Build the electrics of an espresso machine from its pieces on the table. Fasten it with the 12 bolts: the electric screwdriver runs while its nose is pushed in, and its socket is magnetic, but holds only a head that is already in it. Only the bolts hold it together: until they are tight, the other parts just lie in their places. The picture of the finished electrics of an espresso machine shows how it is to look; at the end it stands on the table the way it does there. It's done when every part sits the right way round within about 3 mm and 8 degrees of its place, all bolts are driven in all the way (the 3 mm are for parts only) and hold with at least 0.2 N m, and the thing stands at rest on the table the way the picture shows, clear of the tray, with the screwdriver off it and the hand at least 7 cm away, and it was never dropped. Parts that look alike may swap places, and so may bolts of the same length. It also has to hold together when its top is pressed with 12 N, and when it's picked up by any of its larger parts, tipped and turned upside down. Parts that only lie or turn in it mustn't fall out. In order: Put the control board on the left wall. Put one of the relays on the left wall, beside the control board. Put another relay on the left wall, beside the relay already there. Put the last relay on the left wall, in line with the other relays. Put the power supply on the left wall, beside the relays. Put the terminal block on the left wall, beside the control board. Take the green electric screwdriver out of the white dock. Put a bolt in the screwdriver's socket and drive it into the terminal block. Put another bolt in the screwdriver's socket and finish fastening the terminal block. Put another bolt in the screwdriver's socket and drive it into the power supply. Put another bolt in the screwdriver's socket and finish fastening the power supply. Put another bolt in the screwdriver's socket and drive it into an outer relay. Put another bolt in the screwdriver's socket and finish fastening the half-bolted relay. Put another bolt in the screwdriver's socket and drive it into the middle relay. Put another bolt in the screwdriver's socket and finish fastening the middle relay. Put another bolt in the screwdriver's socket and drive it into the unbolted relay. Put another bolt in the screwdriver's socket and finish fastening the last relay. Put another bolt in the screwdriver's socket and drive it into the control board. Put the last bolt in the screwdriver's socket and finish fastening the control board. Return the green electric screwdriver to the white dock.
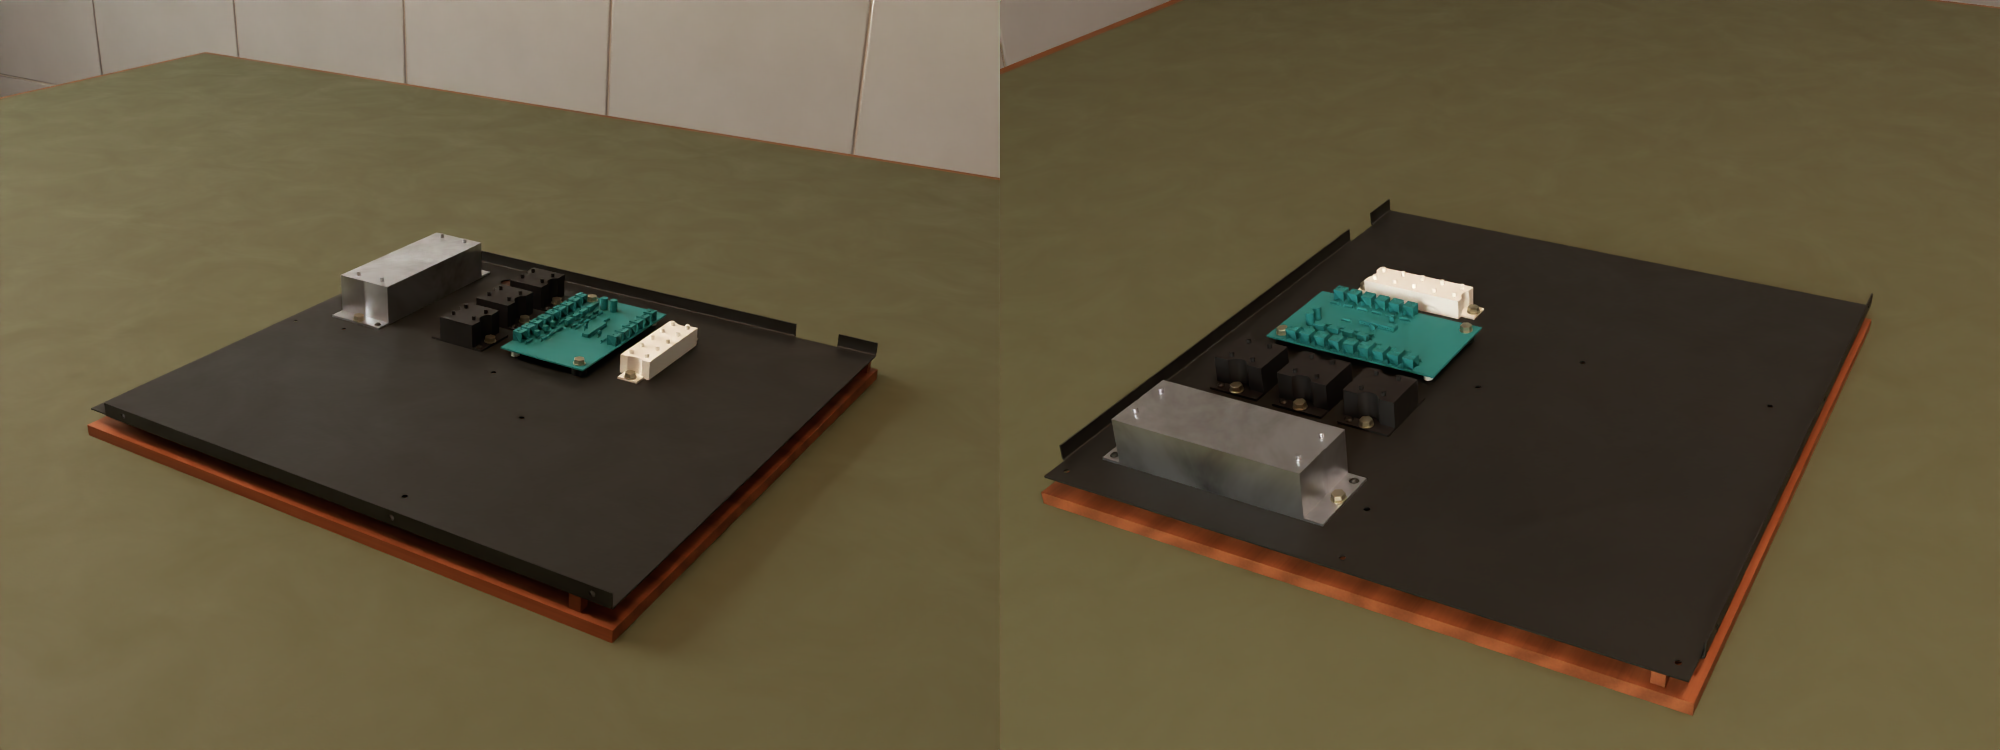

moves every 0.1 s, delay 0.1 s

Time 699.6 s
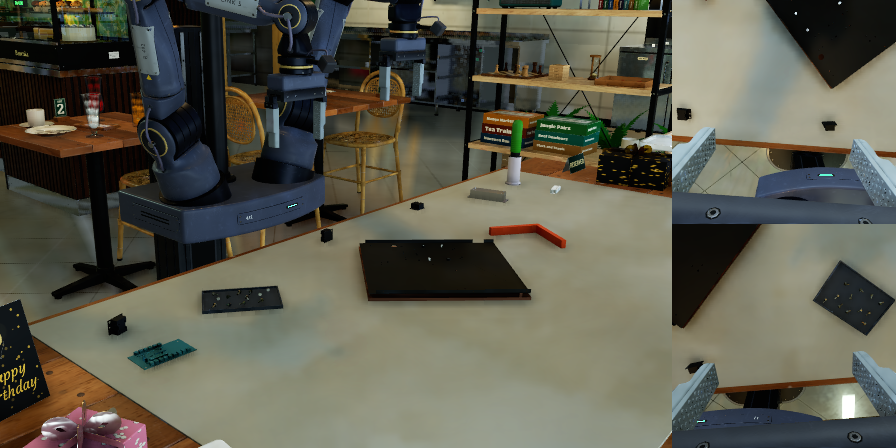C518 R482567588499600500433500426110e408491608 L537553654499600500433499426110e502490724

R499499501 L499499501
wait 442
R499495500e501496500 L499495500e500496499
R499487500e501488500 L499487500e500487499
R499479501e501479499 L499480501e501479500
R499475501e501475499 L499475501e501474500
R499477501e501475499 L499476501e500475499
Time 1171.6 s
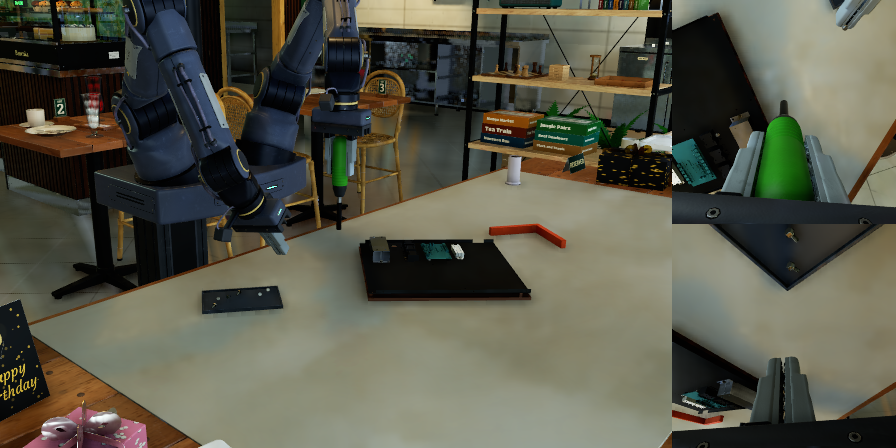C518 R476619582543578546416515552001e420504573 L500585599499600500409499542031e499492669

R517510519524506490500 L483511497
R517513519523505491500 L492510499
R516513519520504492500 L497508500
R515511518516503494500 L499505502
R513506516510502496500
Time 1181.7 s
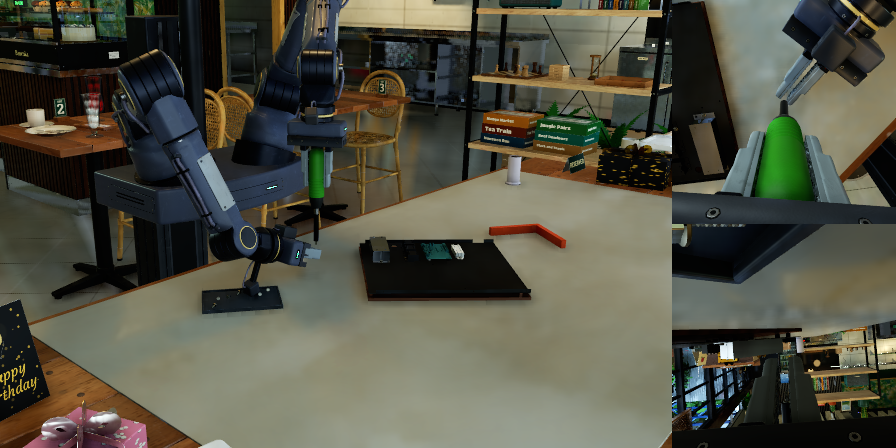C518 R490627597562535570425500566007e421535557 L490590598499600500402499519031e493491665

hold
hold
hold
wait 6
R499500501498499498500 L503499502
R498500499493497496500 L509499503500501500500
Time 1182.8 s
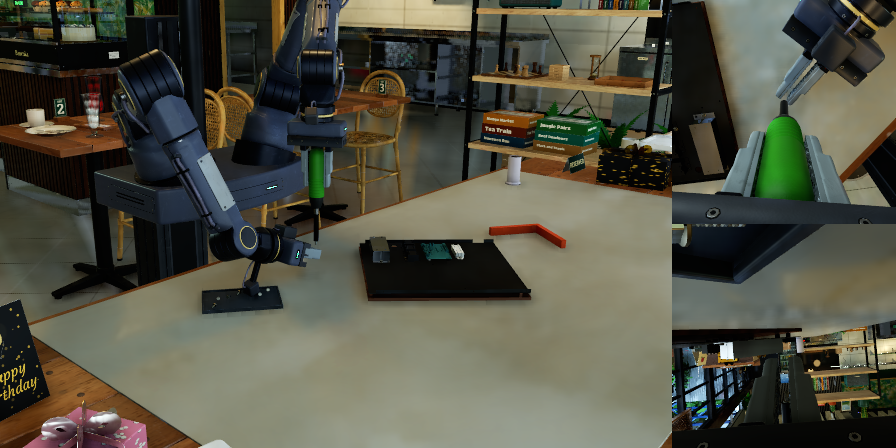C518 R490627597562535570425500566007e421535557 L490590598499600500402499519031e493491665

R496500497486493492500 L519499505500502500500
R495500495478488487500 L528499507499504500500
R493500493472483482500 L537500509499505500500
R491500492469480480500e496485504 L542501510500506500500
R490500491467477479500 L546501511500507499500
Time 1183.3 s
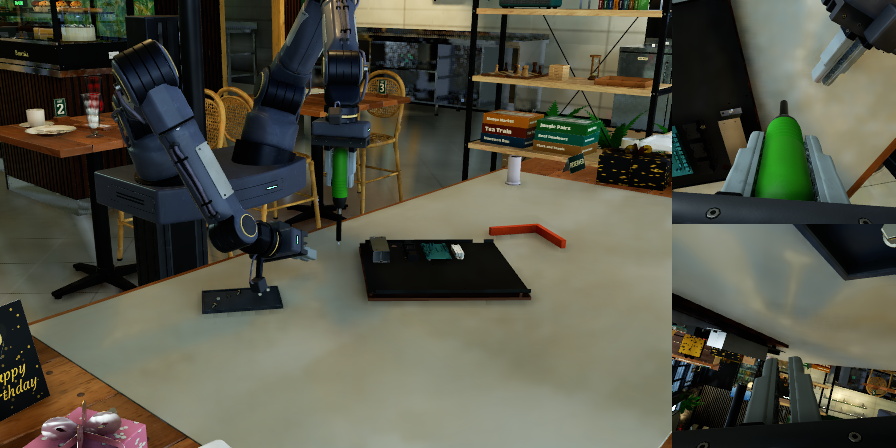C518 R488627594557547568418539542007e419531558 L505591600499600500403499525031e499492668

R491500491467475480500 L546500511500507499500
R491500491468474481500 L545500511500506500500
R490500490469472481500 L546500510500506500500
R490500490470470482500 L544501510499506499500
R490501490471469484500 L542502509499506499500
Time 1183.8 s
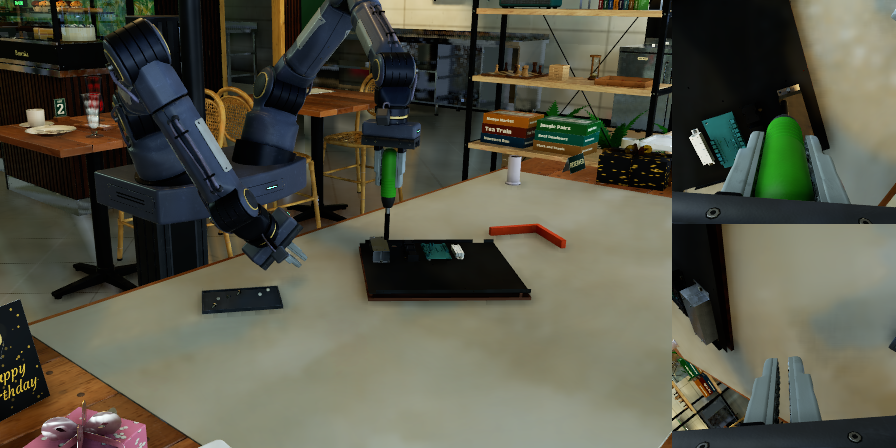C518 R482627589547566559438572469007e415522560 L530592605499600500407499537031e510497673

R490500490472468485500 L537504508500505500500
R490499490473466485500 L528507507500504500500
R490499491475464486500 L517507504500503499500
R489500490475462488500 L508506502
R489500490477462489500 L502504501
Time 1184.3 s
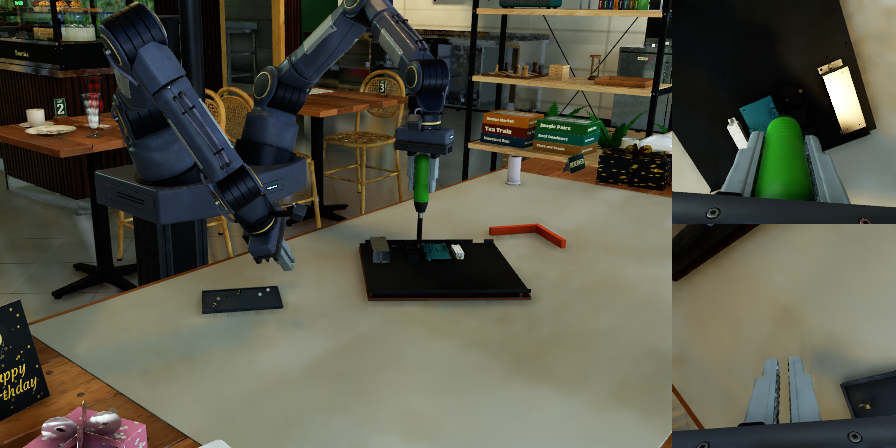C518 R477628583533582547498551414007e413516563 L545596608499600500410500544031e517502674

R489500489478461490500
R489499489479460491500
R489499490481460493500
R489499489482458494500
R490499489484457495500
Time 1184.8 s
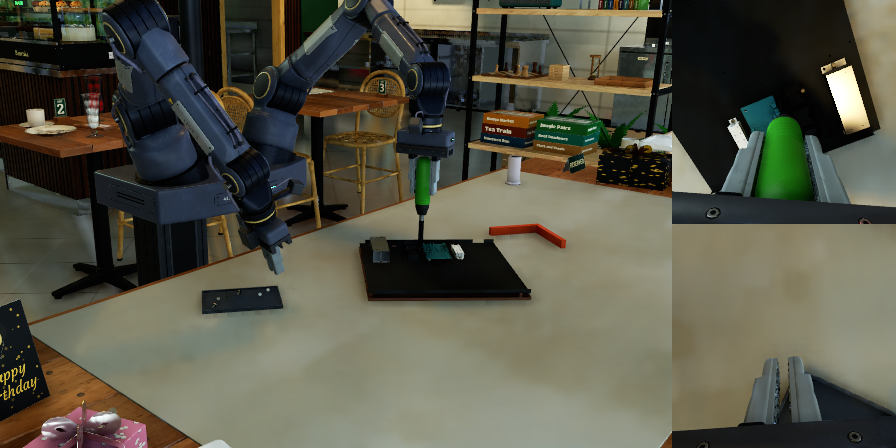C518 R471628577518593532568512428007e414511566 L546597608500600500410500544031e518503673

R490499490485457497500
R489499489486457498500
R489499489488457499500
R490500490489459501500
R492504492491466502500
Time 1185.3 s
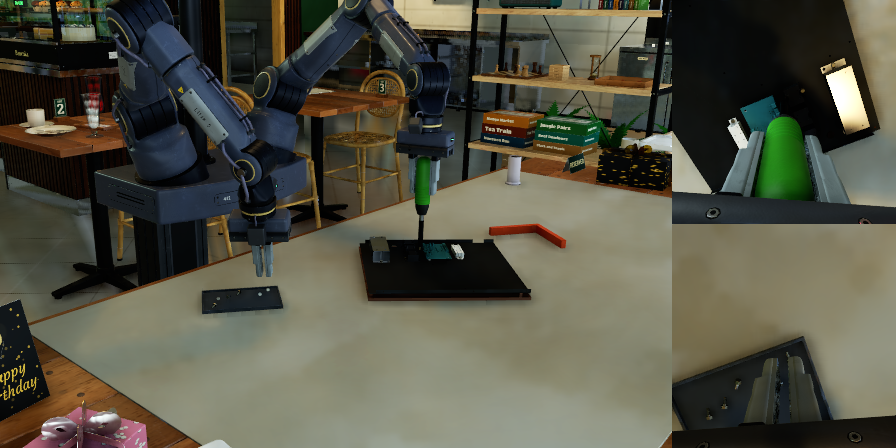C518 R465628570502599514600497507007e416509568 L546597608500600500410500544031e518503673

R494508494494475502500
R496509496497484501500
R498508499499493500500
R499506501
hold
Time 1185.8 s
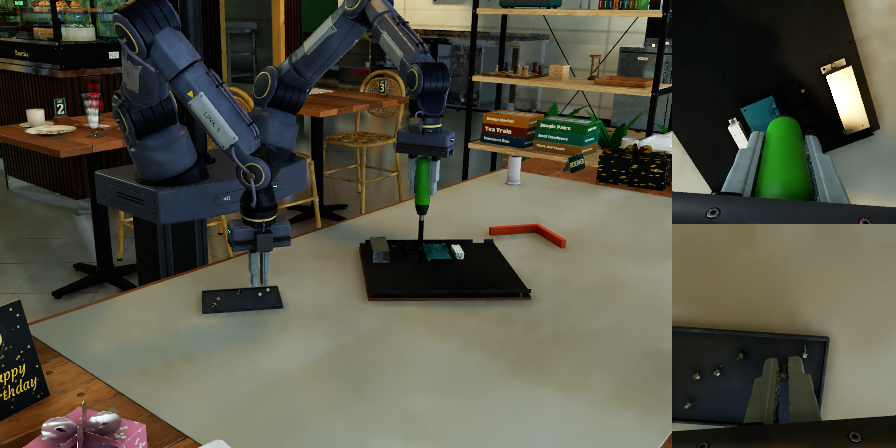C518 R463632567497600508594500533007e418511567 L546597608500600500410500544031e518503673

R500500501
hold
hold
hold
hold
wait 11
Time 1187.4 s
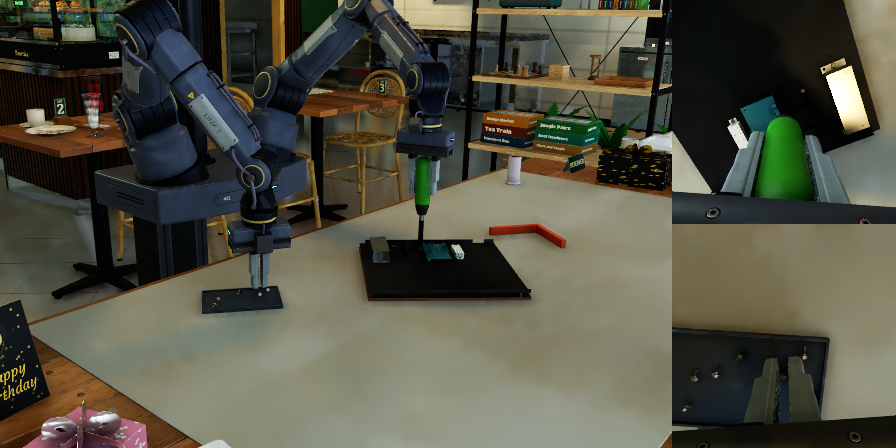C518 R463633567497600508594500533007e418511567 L546597608500600500410500544031e518503673

hold
hold
hold
hold
hold
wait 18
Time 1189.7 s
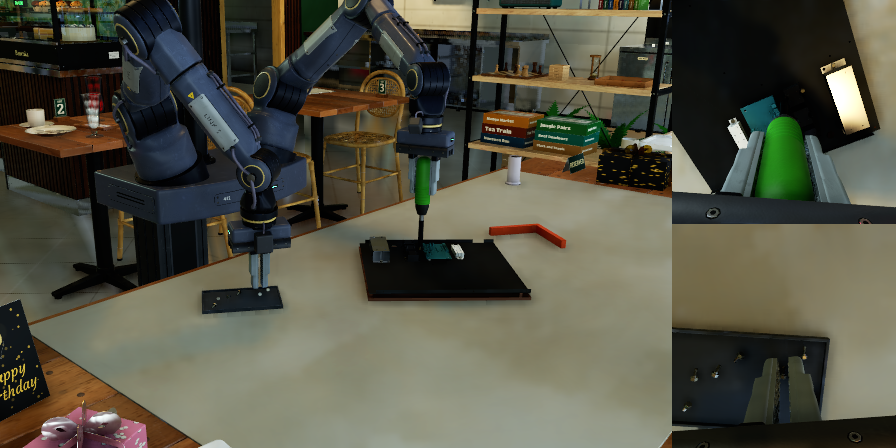C518 R463633567497600508594500533007e418511567 L546597608500600500410500544031e518503673

hold
hold
hold
hold
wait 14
R499500501e505499502 L499499501
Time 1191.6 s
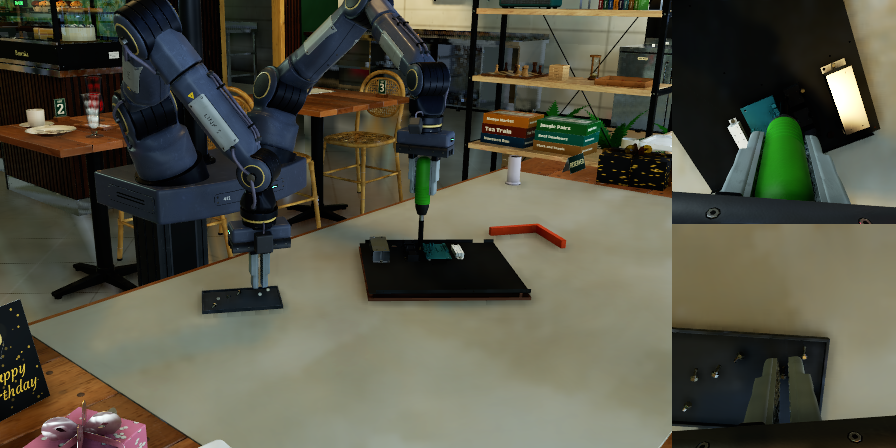C518 R463633567497600508594500533007e418511567 L546597608500600500410500544031e518503673

R499502501499499500500 L499500501
R499504501 L499503501
R499505501500499500500 L499506501
R499505501 L499506501
R499504501 L499505501
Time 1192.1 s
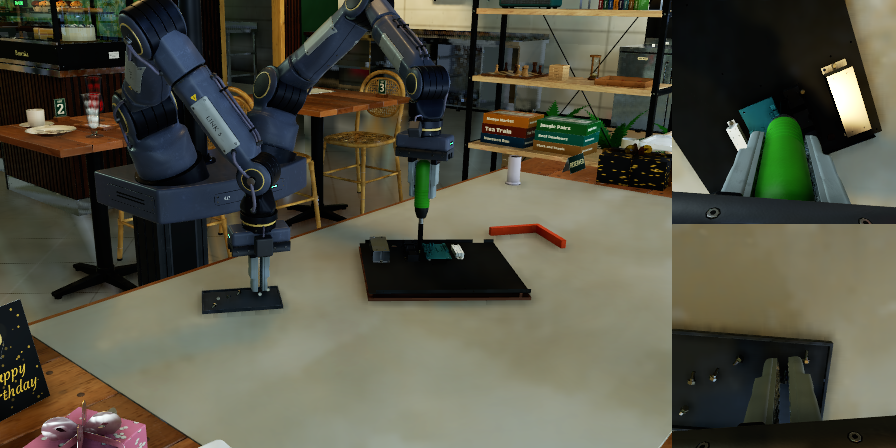C518 R463635568497600508594500534007e420512568 L545599608500600500410500544031e518504673

R499503500 L499503501
R499502500 L499502501
R499501501
L499500501
R500500501 L499500501
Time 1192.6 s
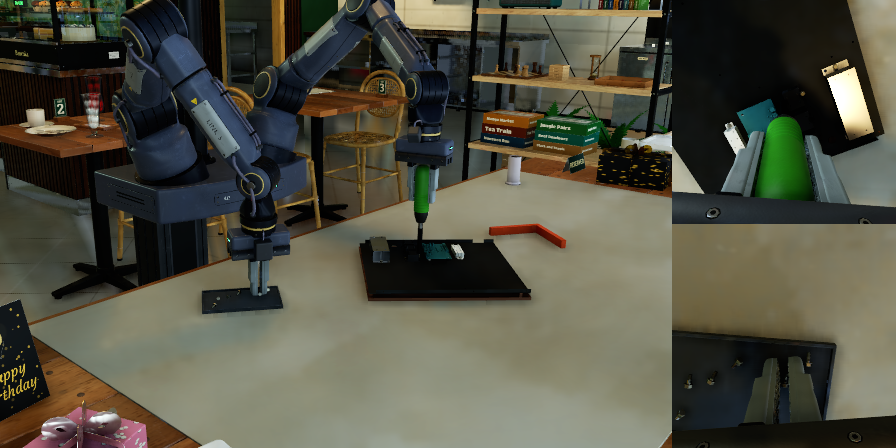C518 R463636568497600508594500534007e421513567 L545601608500600500410500544031e518505672

L499501501
L499501501
L500501501
L499500501500500501500
hold
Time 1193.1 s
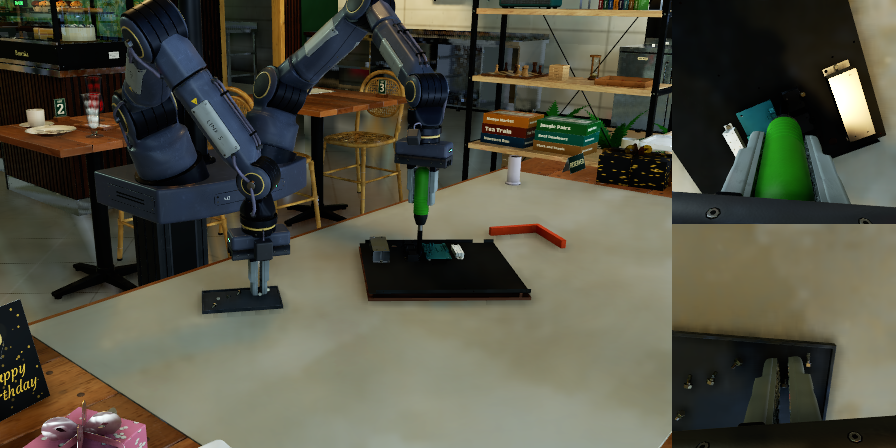C518 R463636568497600508594500534007e421513567 L545603609500600500410500544031e519505672

hold
hold
hold
hold
hold
hold
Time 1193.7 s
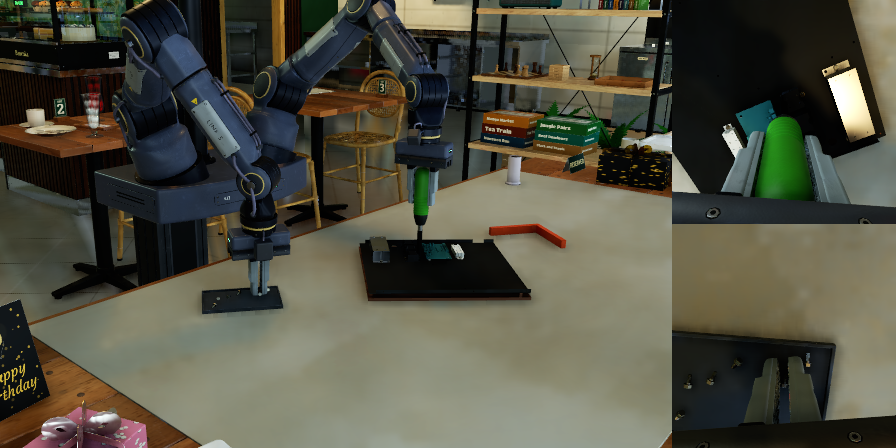C518 R463636568497600508594500534007e421513567 L545603609500600500410500544031e519505672

hold
hold
hold
R499500501500500500493
L499499500
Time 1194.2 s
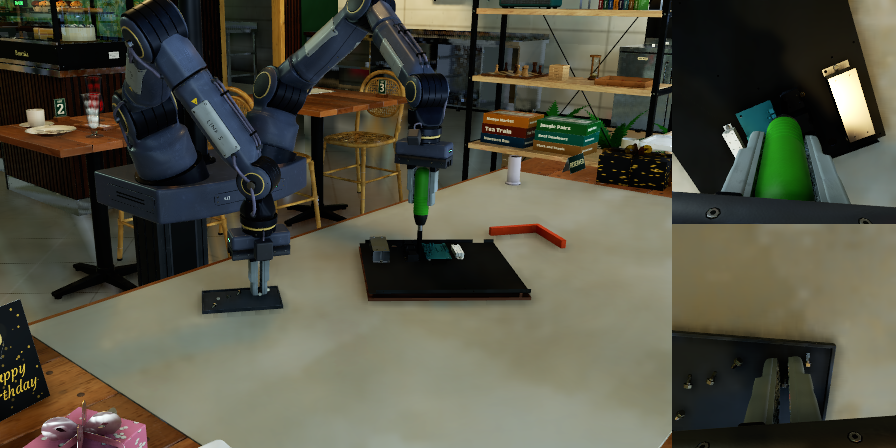C518 R463636568497600508594500534007e421513567 L545603609500600500410500544031e519505672

hold
hold
hold
hold
L499499501
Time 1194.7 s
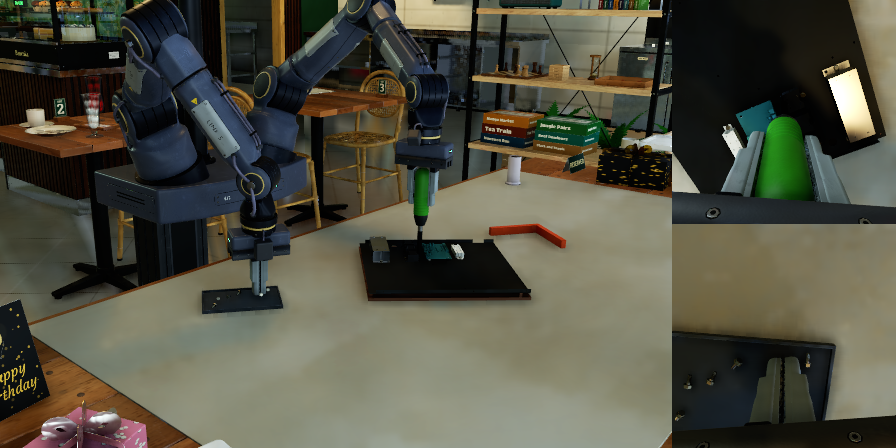C518 R463636568497600508594500534001e421513567 L545603608500600500410500544031e519505672

L499500501
L499501501
L499502501
L499504501
L499505501
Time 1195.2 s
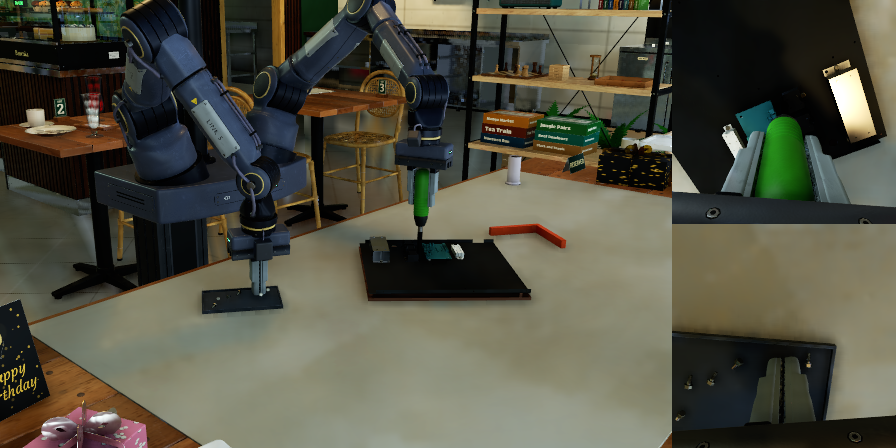C518 R463636568497600508594500534001e421513567 L545603608500600500410500544031e519505672

L499505501
L499505501
L499505501
hold
hold
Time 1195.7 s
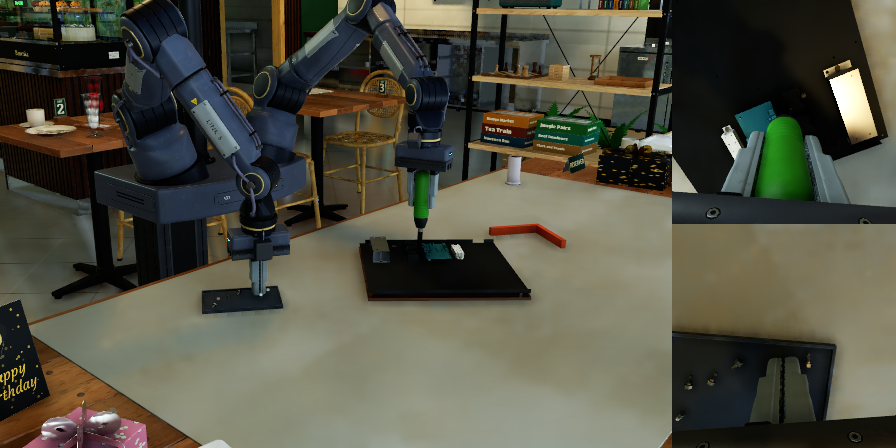C518 R463636568497600508594500534001e421513567 L545604608500600500410500544031e519506671

L499504501
hold
L499504501
hold
L499504501
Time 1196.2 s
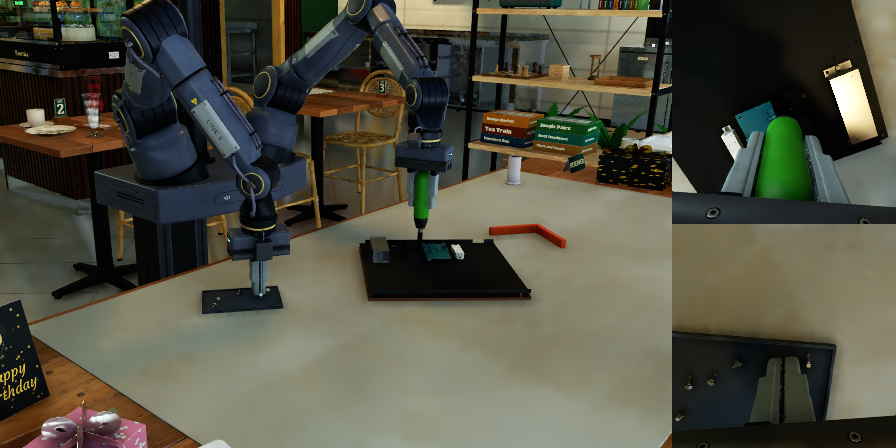C518 R463636568497600508594500534001e421513567 L545604608500600500410499544031e519506671

hold
L499504501
hold
L499504501
hold
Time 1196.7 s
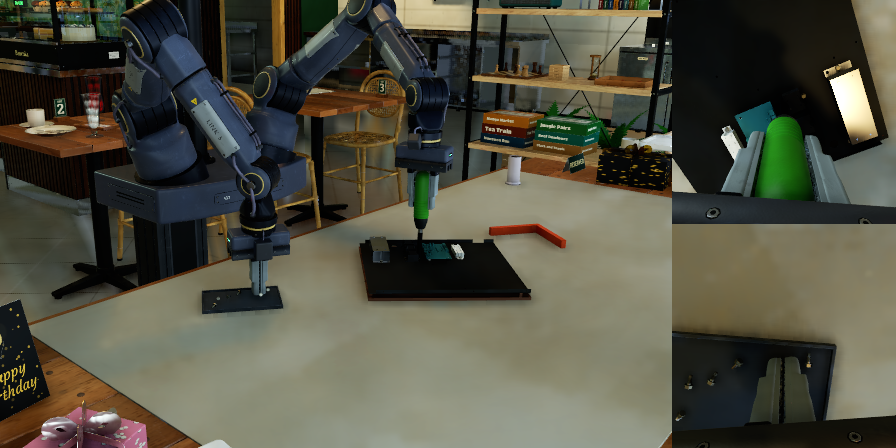C518 R463636568497600508594500534001e421513567 L545605608499600500410499544031e519506671

L499504501
hold
L499504501
hold
hold
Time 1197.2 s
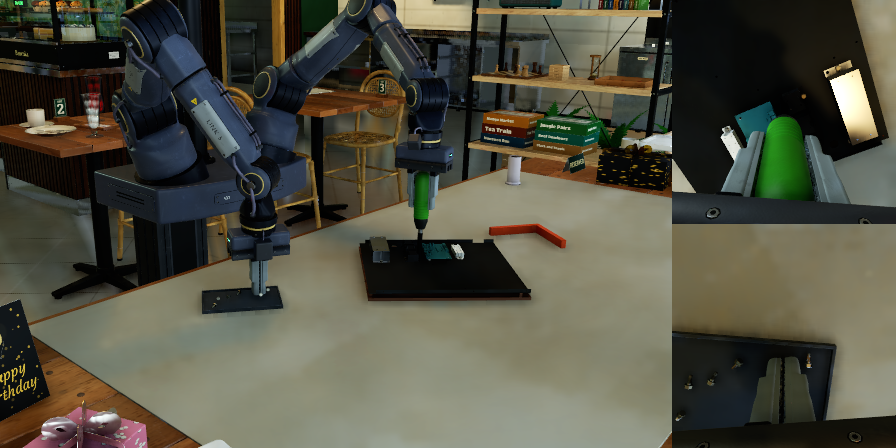C518 R463636568497600508594500534001e421513567 L545605608499600500410499544031e519507671

L499504501
hold
hold
hold
hold
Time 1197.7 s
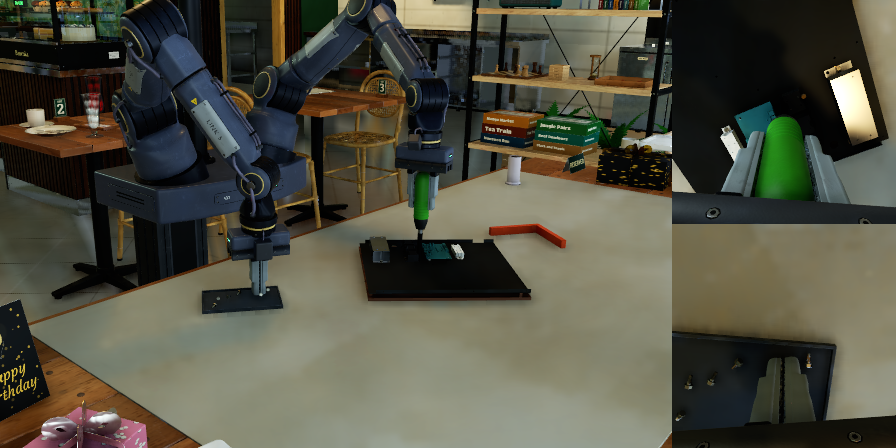C518 R463636568497600508594500534001e421513567 L545605608499600500410499543031e519507671

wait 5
L499503501
R500499501 L499502501
R500496501 L499499501
R500493500 L499496501
R500490500 L499492501
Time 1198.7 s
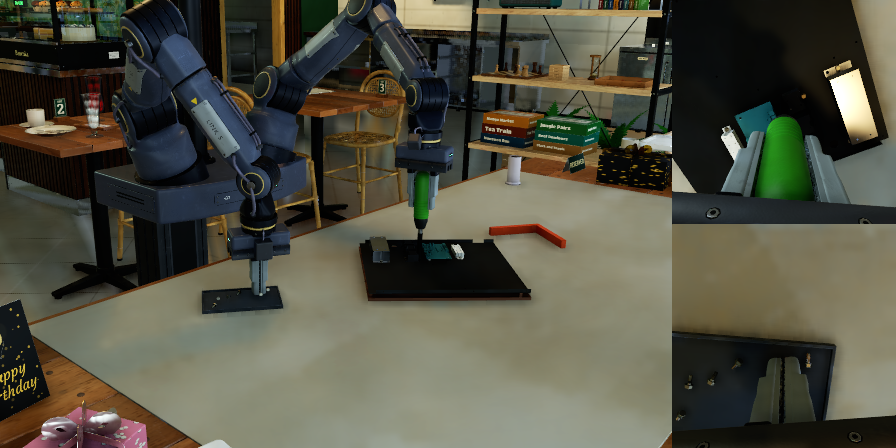C518 R463636568497600508594501534001e421513567 L545604608499600500410499544031e519506671

R500488501 L499487501
R499488501 L499481501
R499491501 L499481501
R500495500 L500484501
L500488501
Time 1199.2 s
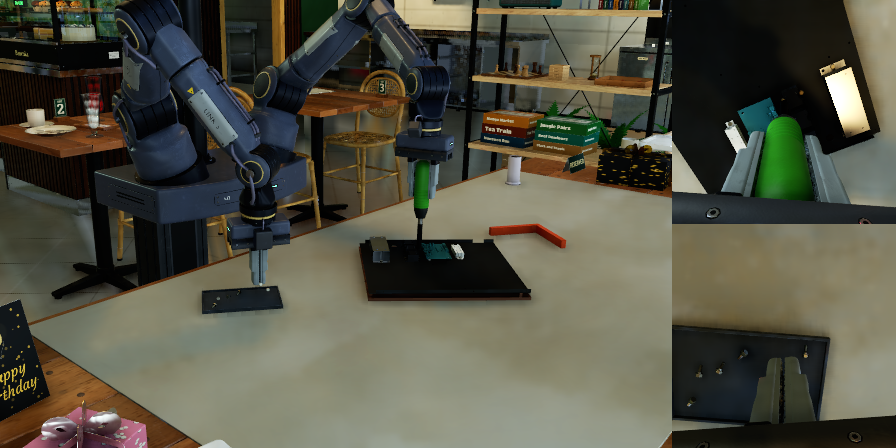C518 R463631568497600508594500534001e418509569 L545598608499600500410499544031e518503673

R500499501 L500492501
hold
hold
hold
hold
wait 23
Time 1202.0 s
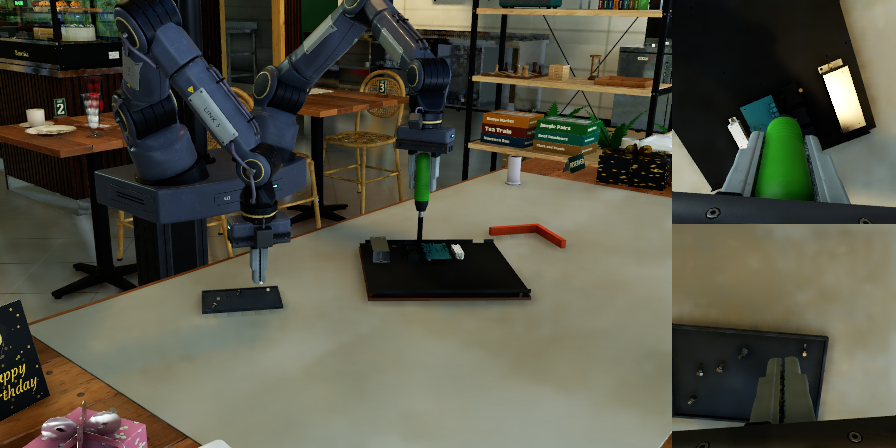C518 R463630568497600508594500534001e418509569 L545595608499600500410499544031e517502674

hold
hold
hold
L499498501
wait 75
R499499501500501500500 L498498501
R500498502501505500500 L493498500
R502497503502512499500 L486496498
R504496506504522499500 L475494495500499500500
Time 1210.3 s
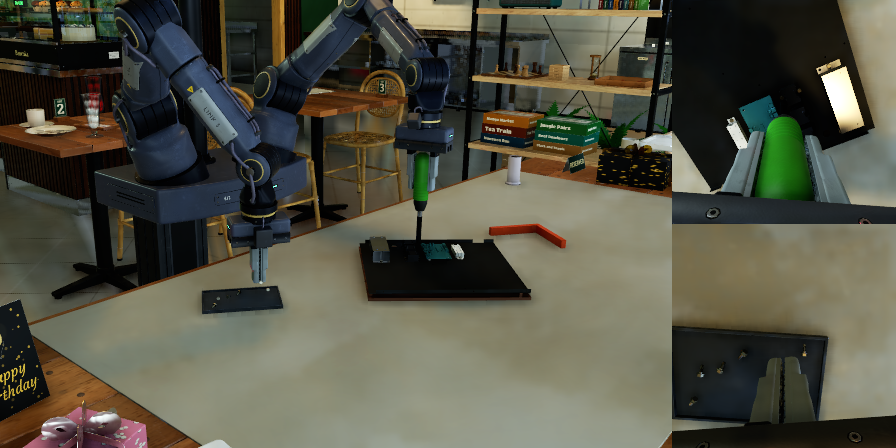C518 R463630568497600509595500531001e418509569 L544595608499600500410499544031e517502674

R504495508507530499500 L465492493
R506494509509537499500 L457491491500499500500
R507494510511540500500 L454490491500498500500
R508495510512541501500 L453491491
R508496510513542503500 L452490489500498500500
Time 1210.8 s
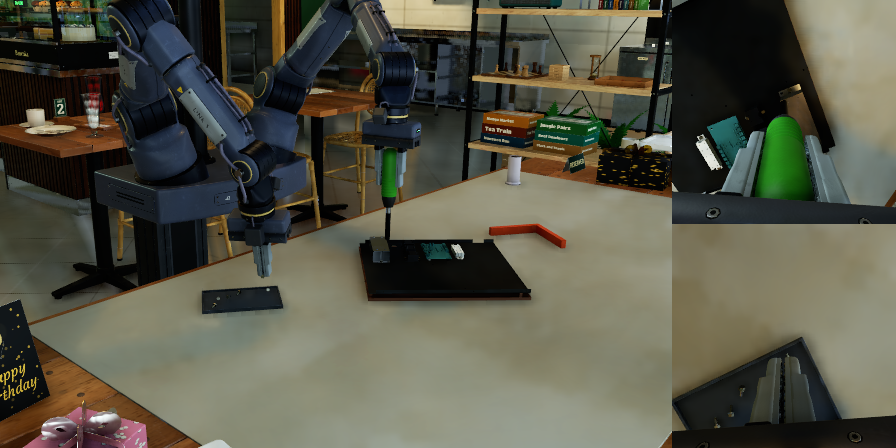C518 R466628572507597521596499474001e415508568 L525591604499600500409499542031e509496672

R508496511515541504500 L452490489
R508496511516540505500 L453490489499499500500
R508497510517539507500 L458493491499499501500
R508497510518539508500 L463497493500499501500
R508498510519538509500 L474503496500499500500
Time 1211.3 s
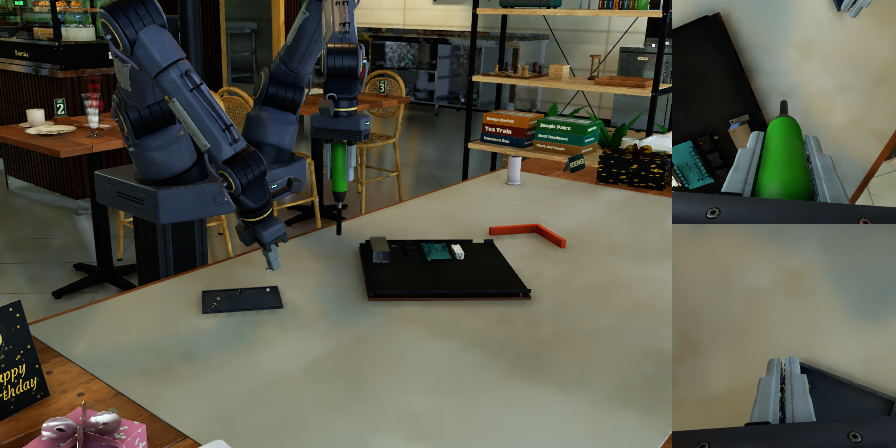C518 R472626578523589539543526414001e412511566 L498587598499600500408499540031e497492667

R508498511521538510500 L482506498500499500500
R508498511522536512500 L492507500
R508498510523535513500 L498506501
R508498510524534513500 L500502501
R508499510525532514500
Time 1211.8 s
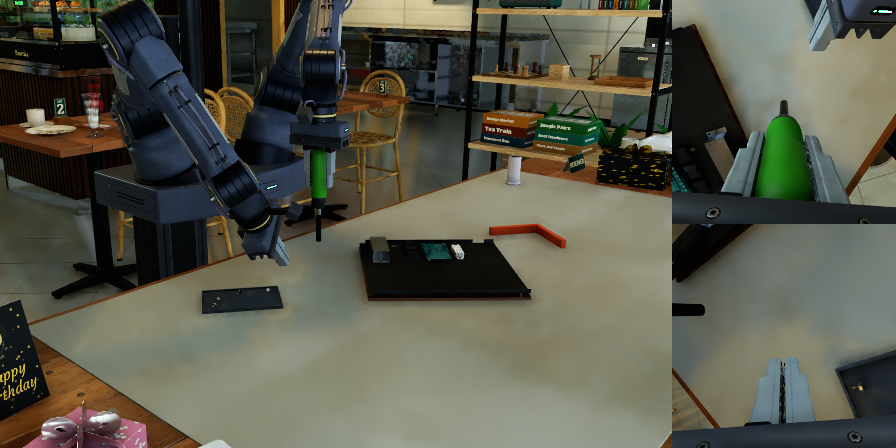C518 R476625582535579551479560422001e412514564 L492591596499600500408499539031e496493665

R508499510526531516500
R507500510526530516500
R507500510527528517500
R507501510529527518500
R508501509530525519500
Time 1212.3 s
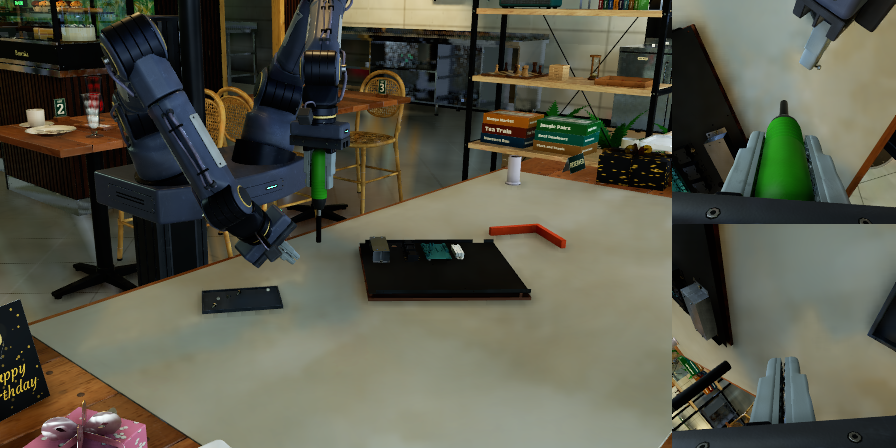C518 R481625587548561563426567492001e415522560 L492591596499600500408499539031e495493665

R507502509530524520500
R507503510531523521500
R508502509531521520500
R508503510530518520500
R509502511525514517500
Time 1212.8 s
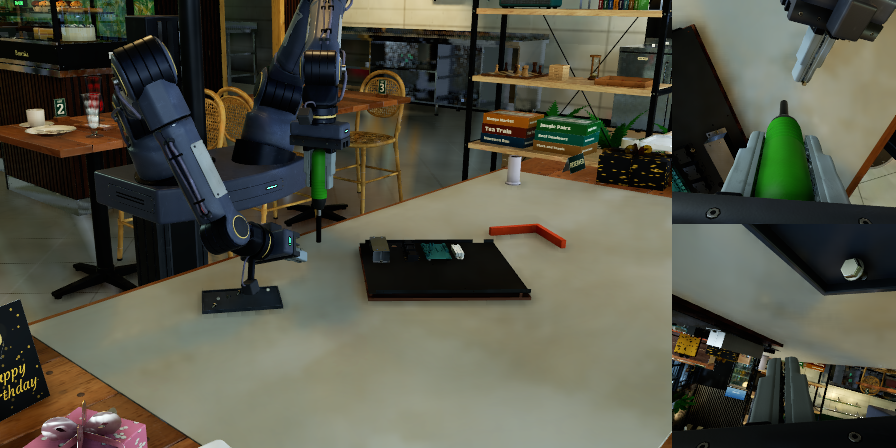C518 R484627591557543570418527550001e419530558 L492591596499600500408499539031e496493665

R510501512518510512500
R509499512511506507500
R507498511505503503500
R505498508501501501500
R503498504
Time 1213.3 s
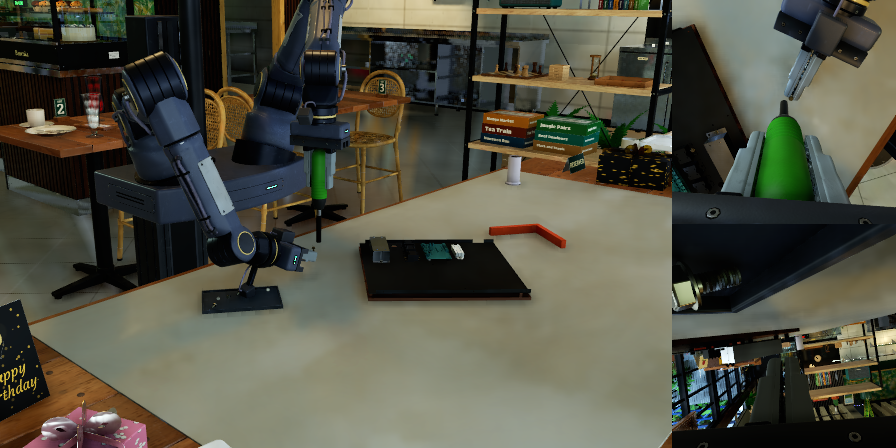C518 R489627596561533572426493566001e422536557 L492591596499600500408499539031e496493665

L500499501
hold
R500500501
hold
hold
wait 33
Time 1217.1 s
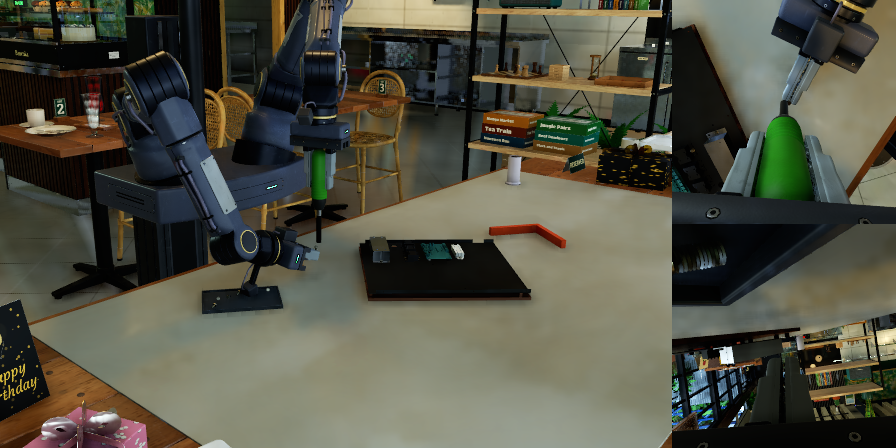C518 R490627597561534572426493566001e423535558 L492591596499600500408499539031e496493665

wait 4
L498499503
L497500504
L496501504
L497502503
L498502503
R500498501 L499501502
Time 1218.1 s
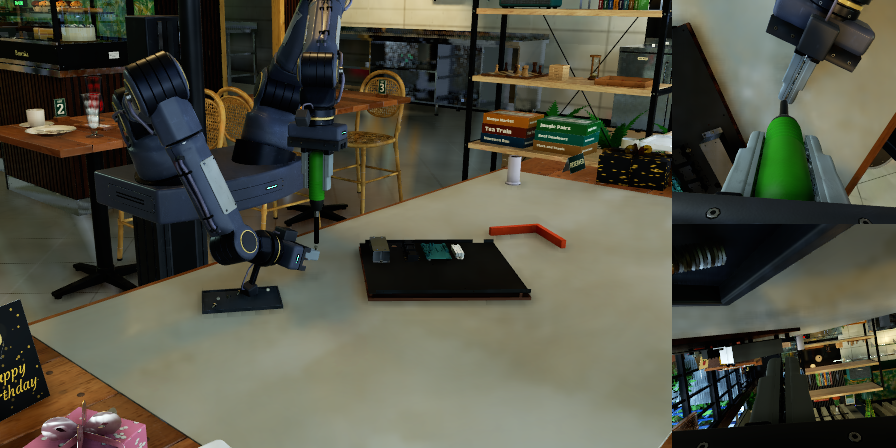C518 R490627597561534572426493566001e423535558 L490592597499600500408499539031e495493665

L500500502
L500500501
L500501501
L500501501
L500501502500497500500
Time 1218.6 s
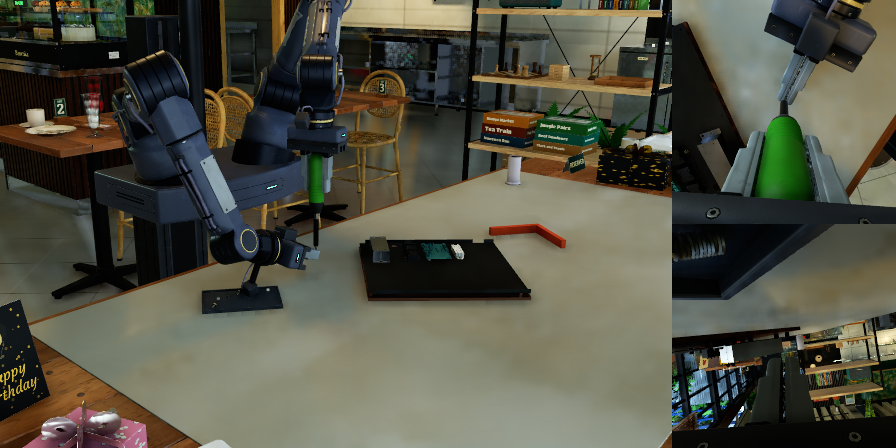C518 R490627597561534572426493566001e423535558 L490593597499600500408499539031e495493664

L499501502500493500500
L499500502500491500500
L500500502500491500500
L500501501500491500500
L500501501500491500500
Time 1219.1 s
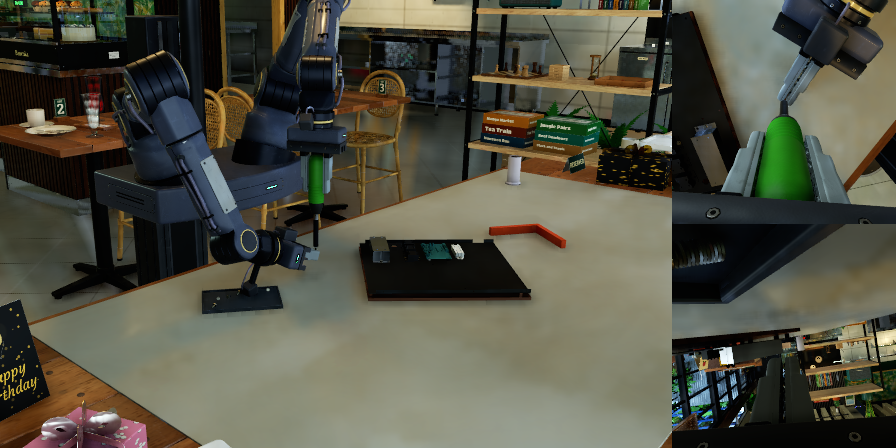C518 R490627597561534572426493566001e423535558 L490593597499600500404499528031e494493664

R499499501
L500499502500498500500
hold
L500499501
hold
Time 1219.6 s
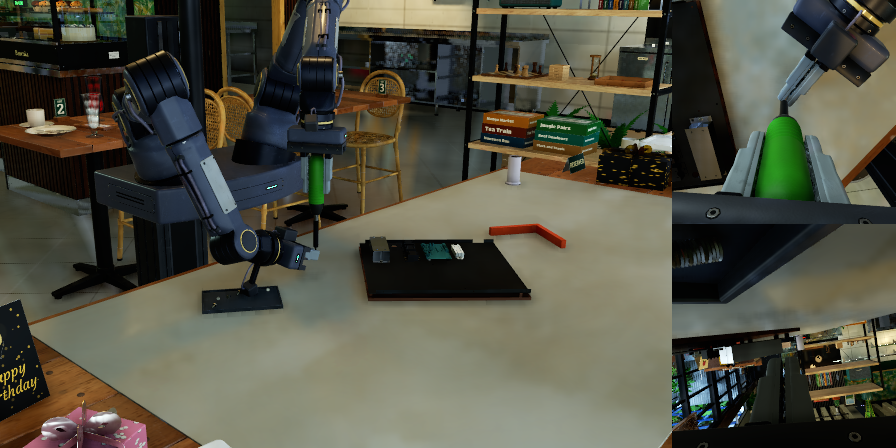C518 R490627597561534572425493566001e423535558 L490594597499600500402499519031e493492664

hold
hold
R500499501500500500515
R500499501500500500507
hold
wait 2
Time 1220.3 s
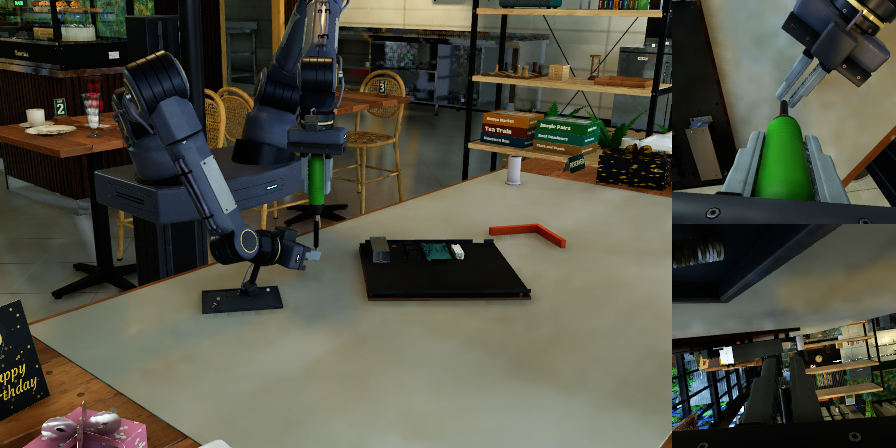C518 R490627597561534572426493566007e423535558 L490594597499600500402499519031e493493664

hold
hold
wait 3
L499496501
L500494501
L500492501
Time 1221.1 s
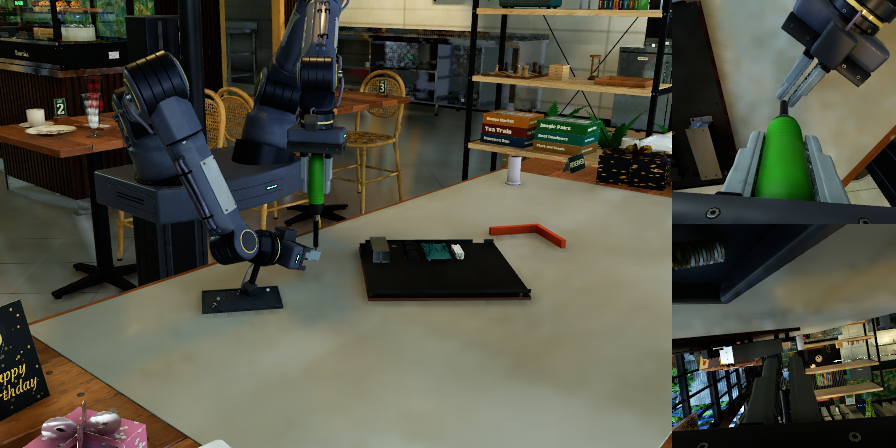C518 R490627597561534572426493566007e423535558 L490593597499600500402499519031e493492664

L500492502
L500492502
L500493502
hold
L499497501
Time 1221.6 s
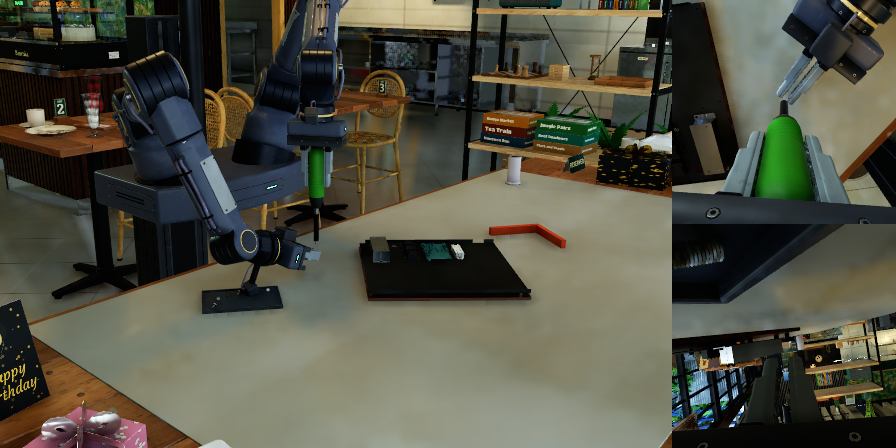C518 R490627597561534572426493566007e423535558 L490590597499600500402499519031e493491665

hold
hold
hold
hold
hold
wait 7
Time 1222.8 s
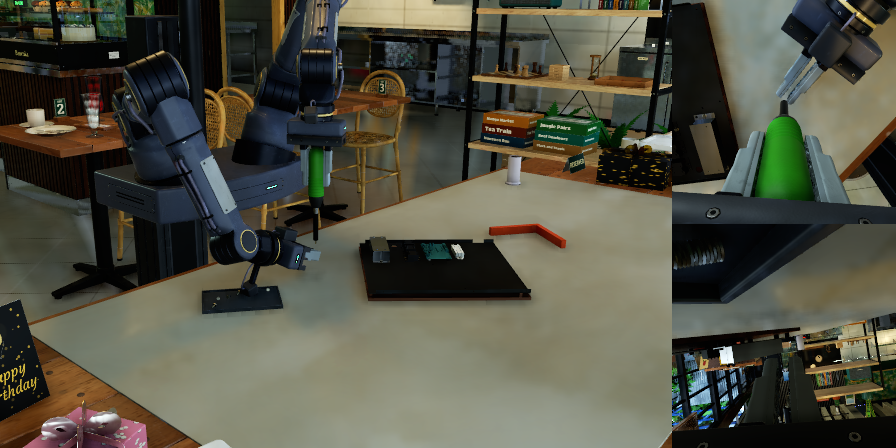C518 R490627597561534572426493566007e423535558 L490590597499600500402499519031e493491665

hold
hold
hold
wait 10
R498500499499500501503 L503499503
R494500496496499502500 L509499505499501500500
